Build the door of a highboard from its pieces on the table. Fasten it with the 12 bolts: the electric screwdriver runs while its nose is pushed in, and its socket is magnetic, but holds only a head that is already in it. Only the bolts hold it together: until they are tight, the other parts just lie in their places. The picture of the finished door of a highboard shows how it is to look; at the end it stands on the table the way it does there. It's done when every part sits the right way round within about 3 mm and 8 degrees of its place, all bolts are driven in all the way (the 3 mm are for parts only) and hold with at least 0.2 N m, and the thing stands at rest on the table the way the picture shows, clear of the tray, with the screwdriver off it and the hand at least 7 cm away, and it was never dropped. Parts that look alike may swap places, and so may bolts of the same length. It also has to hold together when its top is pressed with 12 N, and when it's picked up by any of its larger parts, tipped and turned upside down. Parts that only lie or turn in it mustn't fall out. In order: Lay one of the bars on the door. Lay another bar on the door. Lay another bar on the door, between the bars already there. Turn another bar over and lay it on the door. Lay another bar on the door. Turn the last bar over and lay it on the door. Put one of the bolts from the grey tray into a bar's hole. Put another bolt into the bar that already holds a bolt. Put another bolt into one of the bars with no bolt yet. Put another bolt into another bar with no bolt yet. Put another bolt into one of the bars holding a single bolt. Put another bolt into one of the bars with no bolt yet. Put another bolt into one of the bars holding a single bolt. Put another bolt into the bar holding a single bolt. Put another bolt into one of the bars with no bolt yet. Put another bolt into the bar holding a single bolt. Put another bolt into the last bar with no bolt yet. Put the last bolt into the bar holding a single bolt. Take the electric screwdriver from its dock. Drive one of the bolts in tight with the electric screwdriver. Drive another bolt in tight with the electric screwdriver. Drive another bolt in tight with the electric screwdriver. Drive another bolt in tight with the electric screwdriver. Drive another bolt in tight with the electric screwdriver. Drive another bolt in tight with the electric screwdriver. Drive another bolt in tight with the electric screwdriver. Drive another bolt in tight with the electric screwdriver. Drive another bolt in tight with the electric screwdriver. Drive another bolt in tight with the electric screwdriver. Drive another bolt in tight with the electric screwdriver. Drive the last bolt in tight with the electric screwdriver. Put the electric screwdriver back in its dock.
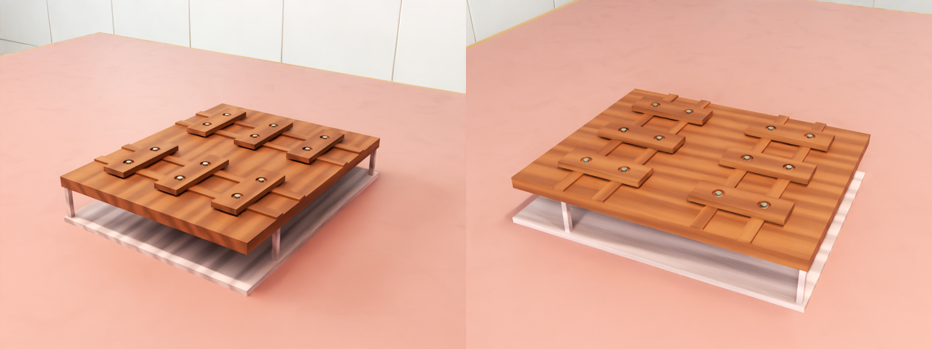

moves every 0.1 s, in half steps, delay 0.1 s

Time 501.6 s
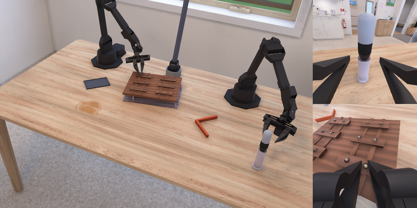C536 R488754672521568430402511482011 L641736512442527423420498559056

R506468489 L488480474
R503460485497504495500 L480482464
R491450475496510499500 L470482457
R473446463497518503537 L463480455497500503496
R454450449498528511500 L463480455
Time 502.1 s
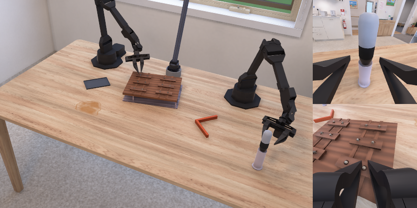C536 R487752671519569430402510483011 L640736508442527423420499559056

R437458436504536518500 L464478457
R420464425511544522500 L469478462
R405470421518550527500 L476478466
R392472417526550525500 L482478473
R384470421531550522500 L487476478494500501460
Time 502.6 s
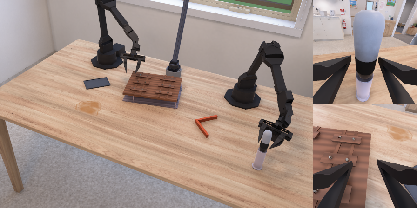C536 R472747659489574434401492507048 L633736501442527423420498559052

R379470426537544512500 L493476485494500501460
R379468434540540506500 L495478489496500501460
R373468442542534497500 L496478491496500501460
R364466450543528489500
R361466457541522481500
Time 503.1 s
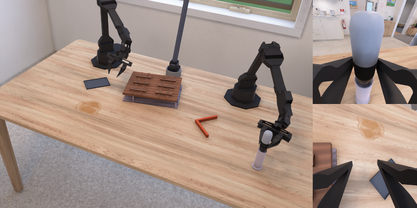C536 R447743647467587464407476527048 L632735500442526423420497560036

R365464464537516473500
R367462474532510466500
R367460482526504459500
R374460487517500457500
R386460492512500461500
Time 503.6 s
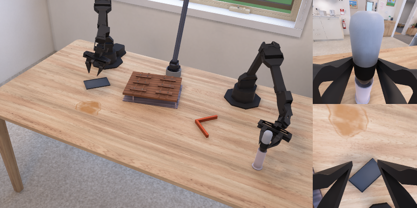C536 R420739643483598491405486527048 L632735500442526423420497560036

R413464495505498468500
R439470495499498476500
R464476494497498484500
hold
R492482492
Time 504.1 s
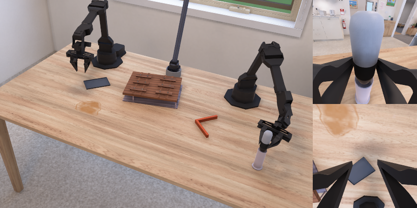C536 R405736643501600497403502525048 L632735500442526423420497560036

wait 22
L500462492492500500500
L503432493485500499500
L503412493481500498500
L503400493
L503386493
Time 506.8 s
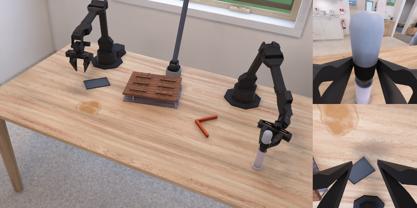C536 R405735643503600497403504525048 L632734500442526423420498560036

L503380495
L502374498
L500362500486500501500
L498354500
L498348502484500500500
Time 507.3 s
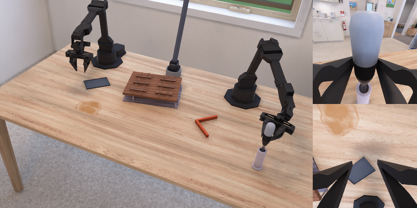C536 R405735643503600497403504525048 L632724500441525423420498560036

L493348506484502500500
L486348511484504500500
L469356517484508500500
L444370525484512500500
L413396531485518499500
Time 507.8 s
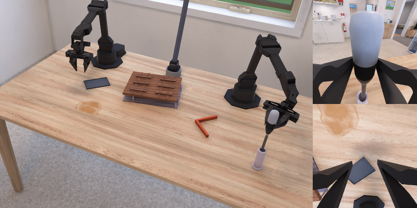C536 R405735643503600497403504525048 L630706501440524424421498561036

L382424540488524501500
L363444548490528500500
L353454559490530502500
L351460568490532502500
L357460574490532502500
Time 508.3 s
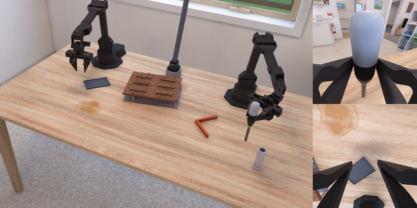C536 R405735643503600497403504525048 L611702506430524433430498572036

L364458579488532503500
L371456584489532505500
L372456589489532505500
L372458596489532506500
L375460603489534506500
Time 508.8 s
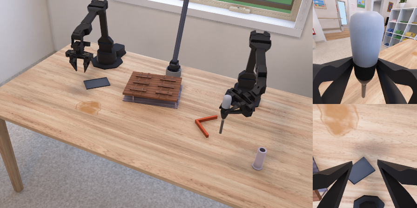C536 R405735643503600497403504525048 L582704522416524451449498586036

L380462608489532506500
L387462611489532506500
L392460614491532506500
L393462618491532506500
L396464623492534508500
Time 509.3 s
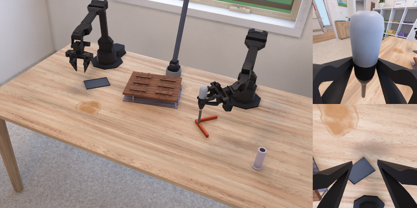C536 R405735643503600497403504525048 L561706539408524469468499595036

L404464630492534508500
L414460638492534508500
L424458640492534510500
L432458636492534510500
L439462634494534510500
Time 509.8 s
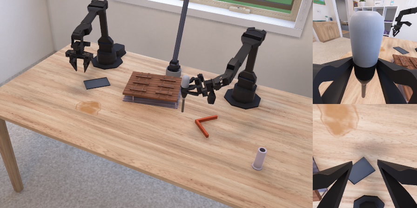C536 R405735643503600497403504525048 L541707566403523493492499600036

L444462637494534510500
L450462644494534510500
L454460653494536510500
L459460658494536510500
L462462662494536511500
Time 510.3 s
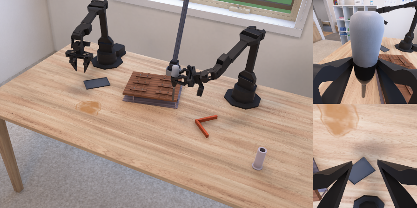C536 R405735643503600497403504525048 L531708589404523513513499599036

L470466654496536511500
L479470640496532511500
L488478613498526509500
L494490583499518506500
L496498554
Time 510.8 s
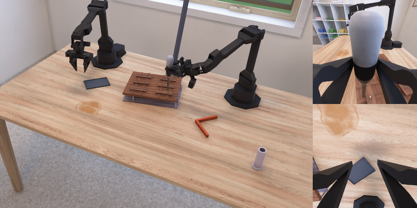C536 R405735643503600497403504525048 L524709619410523536537500593036

L497502531501504506500
L498502517
L498500509501500504500
L497494507
hold
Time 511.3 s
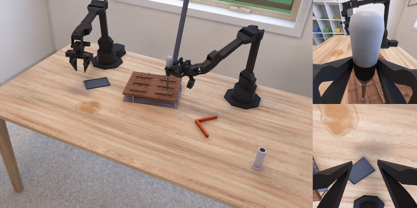C536 R405735643503600497403504525048 L524713624411523539540500592036

hold
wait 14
L498482502
L502486498
L505490493
L507494492
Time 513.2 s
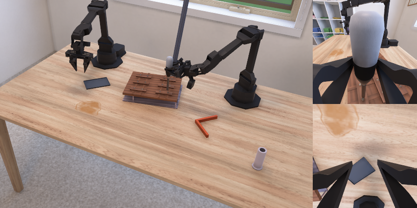C536 R405735643503600497403504525048 L524714625411523539540500592036

L506496490
L505496493
L503496497
L500492502
L497488503
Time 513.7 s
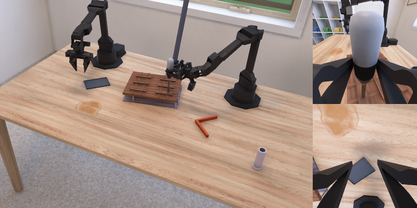C536 R405735643503600497403504525048 L525717624411523539540500591036

L499484496
L504484489
hold
L502484489
L496486499
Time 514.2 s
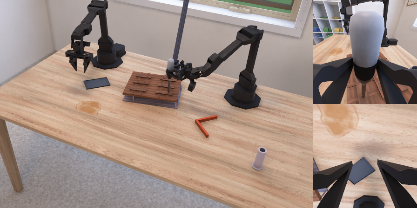C536 R405735643503600497403504525048 L526717624411523539540500592036

L492486508
L490488508
L492488508
L500488500
L505486493
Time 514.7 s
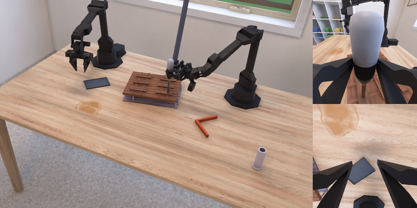C536 R405735643503600497403504525048 L525718624411523538540500592036

L507488492
L503488493
L496490501
L492490508
L492492510
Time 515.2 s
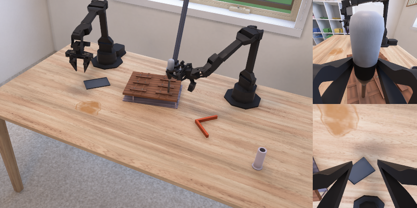C536 R405735643503600497403504525048 L526717624411522539540500592036

L492492510
L497492503
L498490500
hold
hold
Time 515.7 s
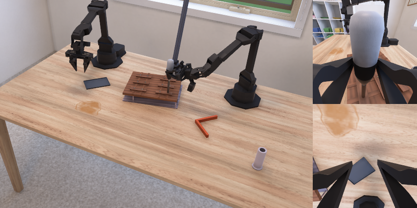C536 R405735643503600497403504525048 L525718624411523538540500592036

L498488500
hold
hold
L500492500
L502496502
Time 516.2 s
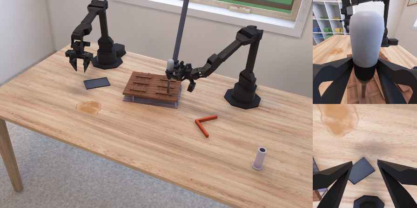C536 R405735643503600497403504525048 L525718624411523539540500592036

L504502501
L506506501
L506512501
L507516503
L507518503
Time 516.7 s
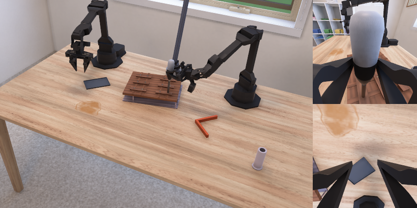C536 R405735643503600497403504525048 L526719624410521539540501592036

hold
L505516503
hold
L503516505
hold
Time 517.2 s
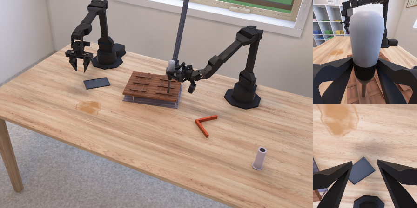C536 R405735643503600497403504525048 L526719624410520538539501592036

L506516507
hold
L506518507
hold
hold
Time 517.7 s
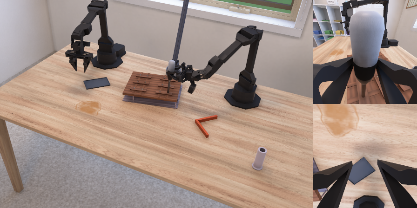C536 R405735643503600497403504525048 L527719624410519538539501592036

L503518505
hold
hold
hold
hold
